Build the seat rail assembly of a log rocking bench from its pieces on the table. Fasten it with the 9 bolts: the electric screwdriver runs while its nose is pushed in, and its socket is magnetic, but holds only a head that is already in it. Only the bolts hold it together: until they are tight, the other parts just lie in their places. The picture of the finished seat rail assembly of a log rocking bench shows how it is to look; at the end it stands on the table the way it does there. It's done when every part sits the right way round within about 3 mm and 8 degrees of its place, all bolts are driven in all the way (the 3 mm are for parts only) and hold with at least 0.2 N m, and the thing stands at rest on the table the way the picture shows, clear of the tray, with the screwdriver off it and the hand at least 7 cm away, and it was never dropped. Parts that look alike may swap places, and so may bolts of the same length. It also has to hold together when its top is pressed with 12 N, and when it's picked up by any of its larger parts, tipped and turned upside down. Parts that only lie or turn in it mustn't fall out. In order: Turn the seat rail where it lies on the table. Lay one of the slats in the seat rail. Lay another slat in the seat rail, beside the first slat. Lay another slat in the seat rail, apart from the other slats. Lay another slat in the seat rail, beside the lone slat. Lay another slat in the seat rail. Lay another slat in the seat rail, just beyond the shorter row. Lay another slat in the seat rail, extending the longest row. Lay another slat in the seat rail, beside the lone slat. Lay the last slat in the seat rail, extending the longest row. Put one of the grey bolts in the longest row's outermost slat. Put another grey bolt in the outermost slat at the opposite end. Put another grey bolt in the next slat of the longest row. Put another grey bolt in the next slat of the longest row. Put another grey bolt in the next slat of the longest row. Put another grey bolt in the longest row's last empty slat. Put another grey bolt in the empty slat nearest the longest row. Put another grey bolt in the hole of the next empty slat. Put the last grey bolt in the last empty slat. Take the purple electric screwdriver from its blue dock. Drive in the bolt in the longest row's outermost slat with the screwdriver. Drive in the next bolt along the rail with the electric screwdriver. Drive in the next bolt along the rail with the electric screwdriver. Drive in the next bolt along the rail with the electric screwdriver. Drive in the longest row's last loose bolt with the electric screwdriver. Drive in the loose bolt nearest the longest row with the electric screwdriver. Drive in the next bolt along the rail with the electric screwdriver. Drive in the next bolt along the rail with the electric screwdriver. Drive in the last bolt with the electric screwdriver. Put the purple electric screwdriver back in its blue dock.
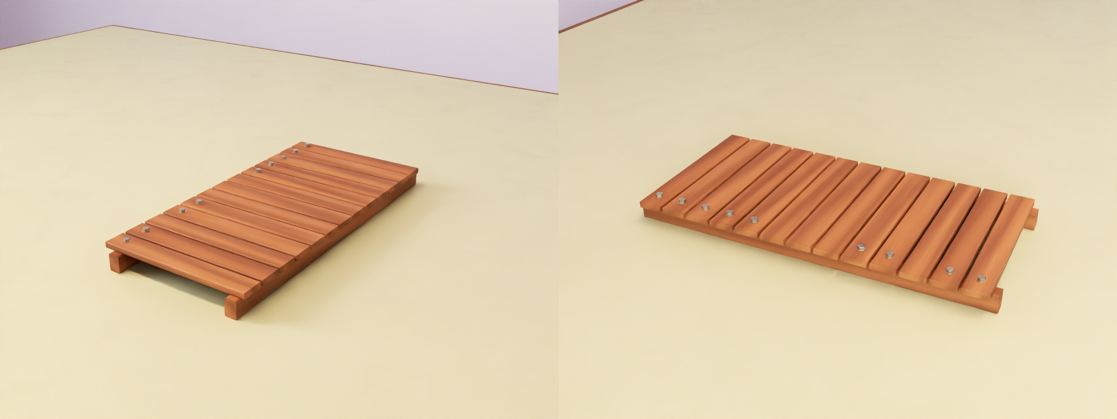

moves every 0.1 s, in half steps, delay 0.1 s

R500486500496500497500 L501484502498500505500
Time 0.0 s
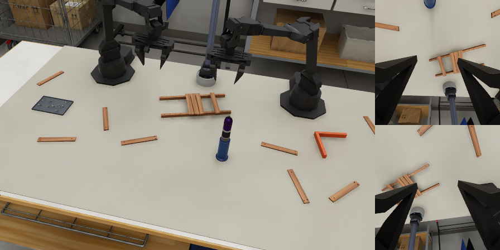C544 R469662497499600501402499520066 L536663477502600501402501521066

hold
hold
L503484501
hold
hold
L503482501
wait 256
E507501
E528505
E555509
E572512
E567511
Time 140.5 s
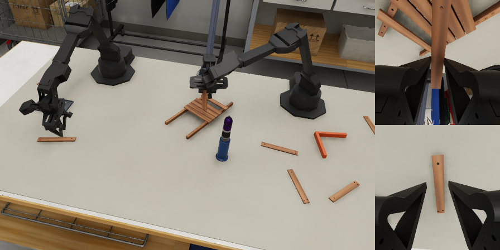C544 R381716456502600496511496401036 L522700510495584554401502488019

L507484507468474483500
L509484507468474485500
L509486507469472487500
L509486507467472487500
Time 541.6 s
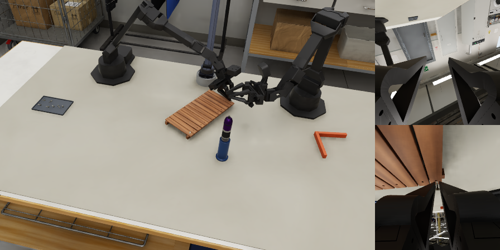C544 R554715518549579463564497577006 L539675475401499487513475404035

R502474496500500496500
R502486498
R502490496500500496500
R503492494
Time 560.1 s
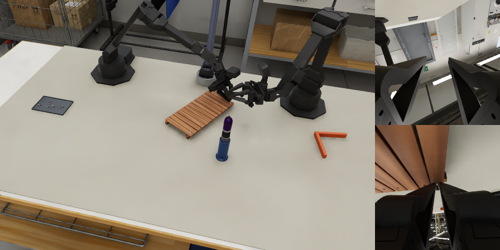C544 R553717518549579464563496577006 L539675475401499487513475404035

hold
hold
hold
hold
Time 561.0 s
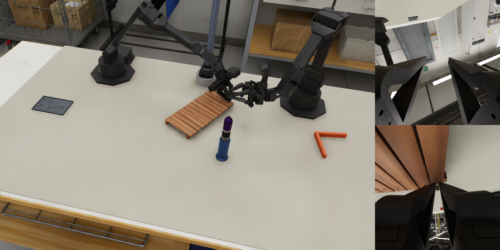C544 R553717518549579464563496577006 L539675475401499487513475404035

hold
hold
hold
hold
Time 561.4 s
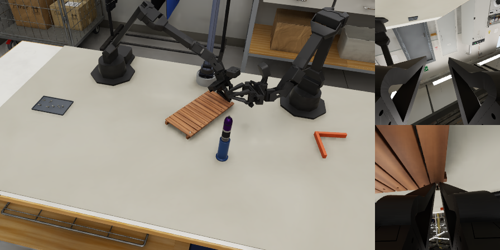C544 R553717518549579464563496577006 L539675475401499487513475404035

hold
hold
hold
hold
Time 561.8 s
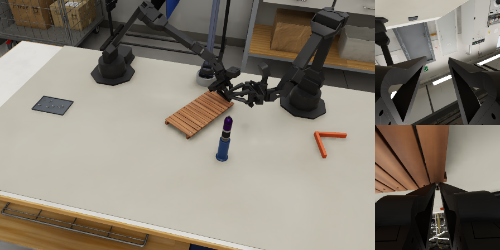C544 R553717518549579464563496577006 L539675475401499487513475404035

hold
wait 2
R506484497
R506478499500502496514
R506478499500502496507
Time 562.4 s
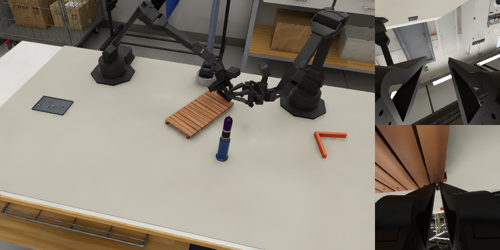C544 R553717518549579464563496577008 L539675475401499487513475404035

hold
hold
R506476497497500494500
R510458495497500492500
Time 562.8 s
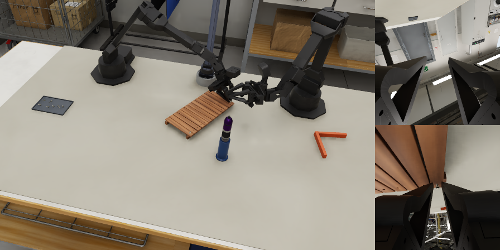C544 R553717518549579464564496577013 L539675475401499487513475404035

R512438495497500490500
R512422495
R510410495497502488500
R502406496499508488500
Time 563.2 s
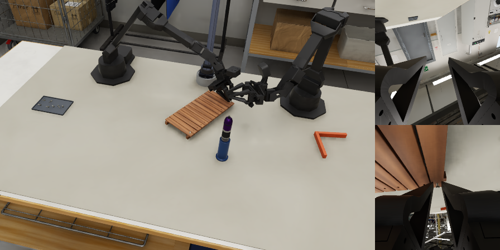C544 R553715518548580464564496577013 L539675475401499487513475404035

R490414497503514488500
R476424497507522487500
R461434496511528489500
R453442493511536487500
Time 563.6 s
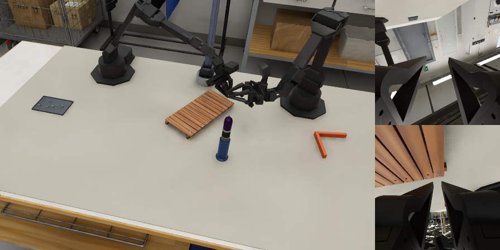C544 R550709518547580462572491569013 L539675475401499487513475404035

R447448491513540487503
R443452490512542485500
R441454490510542485495
R439454490510544485500
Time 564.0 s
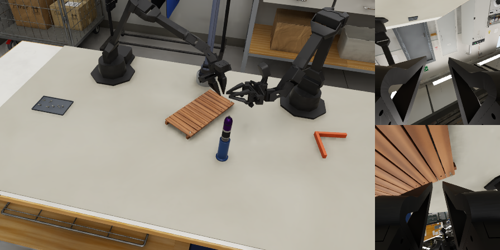C544 R540708518541582459585482549012 L539675475401499487513475404035

R437454492510544485500
R439456492510544485500
R439458490508544485500
R438460488509544485500
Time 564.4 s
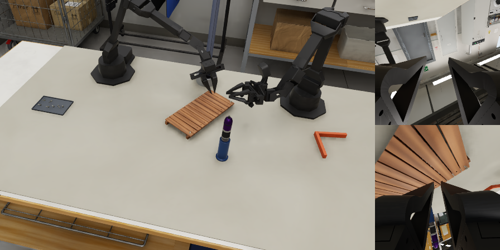C544 R532707518535583456593475527011 L539675475401499487513475404035

R438462488508544485500
R441462490509544485500
R441464490509546485500
R441464492506546483500
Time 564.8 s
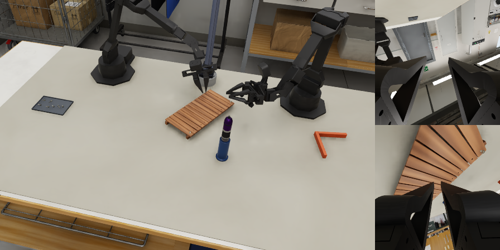C544 R520705517527584454595468497011 L539675475401499487513475404035

R441466490506546483500
R439466490506544483500
R439468490507544485500
R439468490505546485500
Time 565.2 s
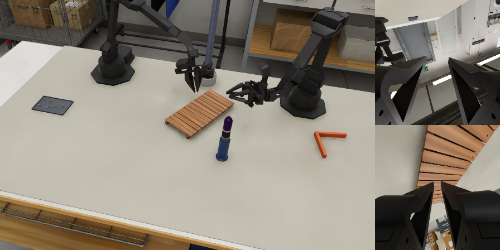C544 R511704516520585452588463471011 L539675475401499487513475404035

R439472492504546483500
R439472492504546483500
R441472490502544484500
R439470490502546484500
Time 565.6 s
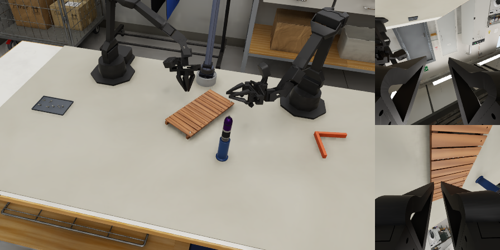C544 R502704516514586451576460450011 L539675475401499487513475404035

R437470490502546484500
R437472492502546484500
R437476492503546486500
R439480492502548484500
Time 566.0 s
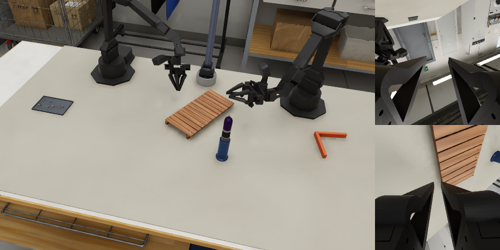C544 R491702515506587451555456429011 L539675475401499487513475404035

R439480492502548484500
R439480492500548484500
R437480492501546486500
R437482494499546486500
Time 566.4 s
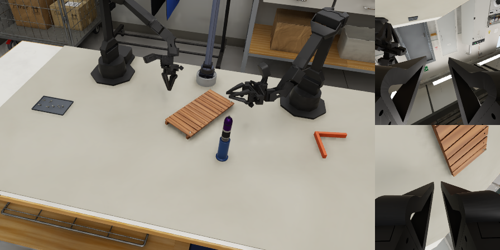C544 R481702514498588452531455416011 L539675475401499487513475404035

R437482496499546486500
R437484494498548484500
R437486492498548484500
R434486489496548484500
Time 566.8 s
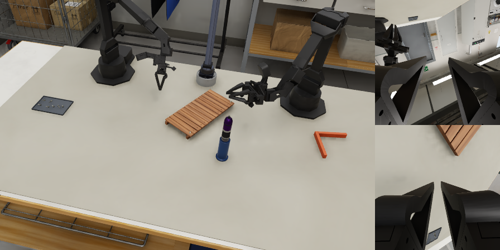C544 R471702514492588454504454411011 L539675475401499487513475404035

R434486489497548486500
R437488490497548486500
R437488494497548486500
R437490496495548486500
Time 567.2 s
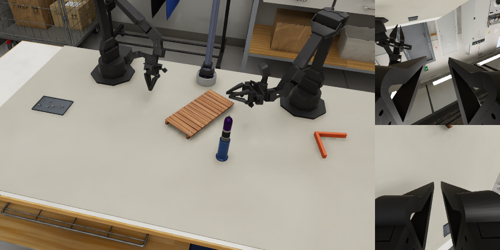C544 R461702512485589456477454414011 L539675475401499487513475404035

R437492496495546486500
R437492496493546489500
R437492494493548489500
R437492492493548489500
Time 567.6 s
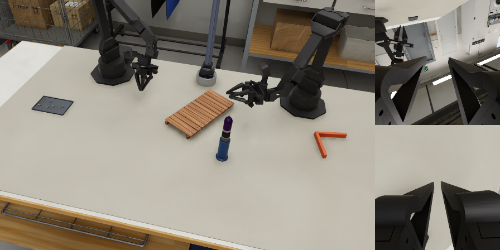C544 R451702512479589459453454425011 L539675475401499487513475404035

R436490489493548489500
R437490490491548489500
R439490492491548489500
R439492496491546489500
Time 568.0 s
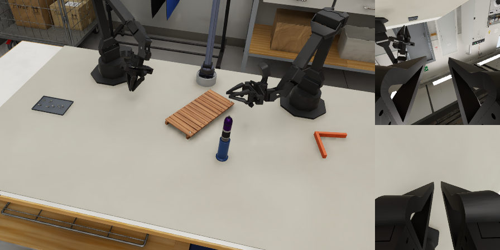C544 R441702511473589463432455442011 L539675475401499487513475404035

R437494494491546491500
R435496495489548491500
R435498493489548491500
R437496490487546491500
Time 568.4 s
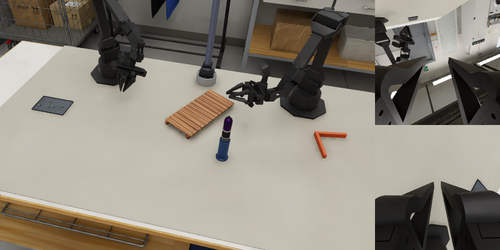C544 R432703511468588466419456462011 L539675475401499487513475404035

R438496488487546491500
R438494488485546492500
R440496488485546491500
R441494490485546492500
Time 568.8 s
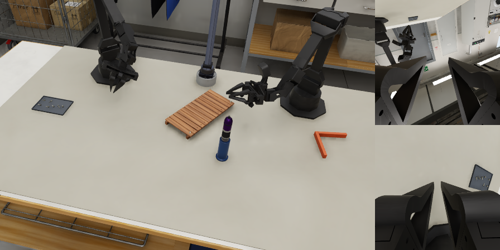C544 R421704509462588471410458491011 L539675475401499487513475404035

R441496490485546491500
R439500490487546493500
R439504490487546495500
R438504486488546497500
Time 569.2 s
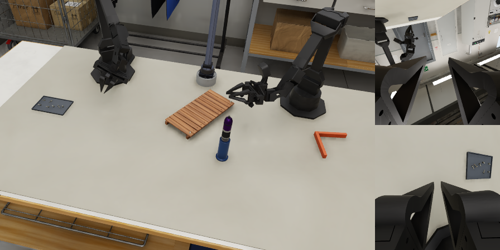C544 R411704508459588476409462518011 L539675475401499487513475404035

R440504484486546497500
R440500486486546497500
R440498488484546498500
R438498488484546498500
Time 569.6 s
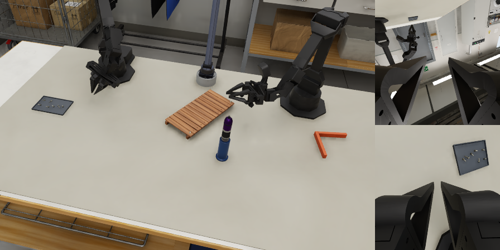C544 R401706508454587483417465544011 L539675475401499487513475404035

R438498486482546498500
R438500484482546498500
R438500484482546500500
R438502482484544500500
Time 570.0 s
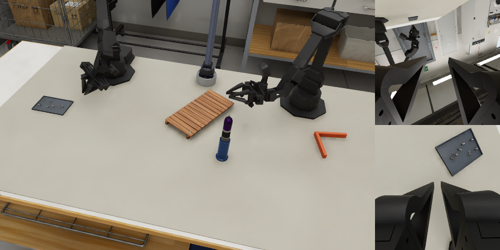C544 R391707507451586489432470567011 L539675475401499487513475404035

R438502482484544502500
R438500482482544502500
R440498486482544502500
R454496487486532501500
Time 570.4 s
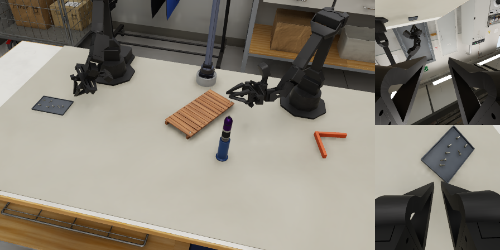C544 R381708506448586495452476585011 L539675475401499487513475404035

hold
hold
hold
hold
R495492488496502500500
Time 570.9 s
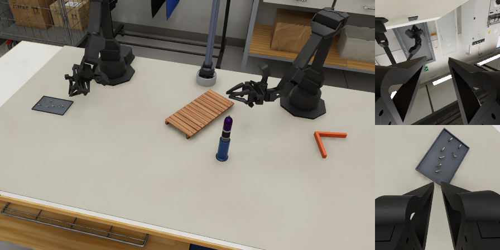C544 R379709506448585497459478588011 L539675475401499487513475404035

R479494490492512503500
R457498490488528503500
R439500490484540504500
R430500487482544504500
R430500485483544506500
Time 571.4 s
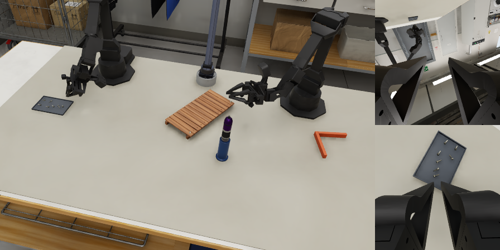C544 R372710506447585501473482595011 L539675475401499487513475404035

R432500483483546506500
R432502483483546508500
R430502487483546508500
R432508489485542508500
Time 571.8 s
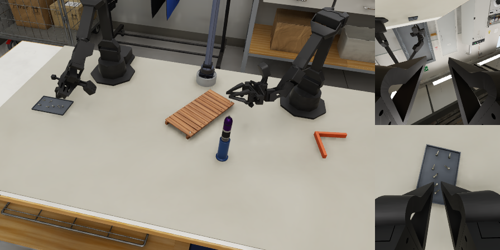C544 R362711504446584508500490600011 L539675475401499487513475404035

R437512490485538508500
R447518491487532507500
R459520492488524505500
R471522495492516503500
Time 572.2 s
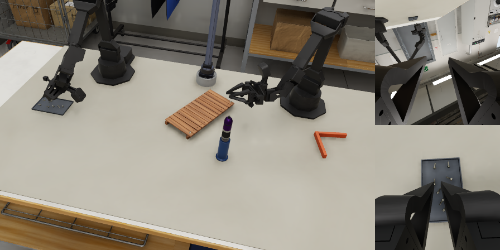C544 R353715504446583514522497598011 L539675475401499487513475404035

R484522500496508502500
R490514499
R494506497
hold
